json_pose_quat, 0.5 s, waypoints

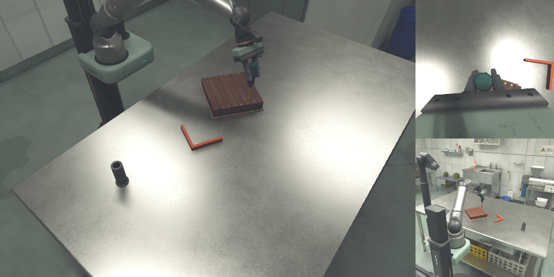R 762 159 199, 48 -12 -87, -24 -97 0, 28. Base. Camera 1251 -703 933, -42 51 -75, 76 64 0
{"arm": {"position": [0.762, 0.159, 0.199], "rotation": [0.032, 0.960, -0.117, 0.253], "gripper": 0.028}, "base": [0.000, 0.000, 0.000]}

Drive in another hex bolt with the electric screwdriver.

{"arm": {"position": [0.761, 0.159, 0.191], "rotation": [0.033, 0.961, -0.117, 0.250], "gripper": 0.000}}
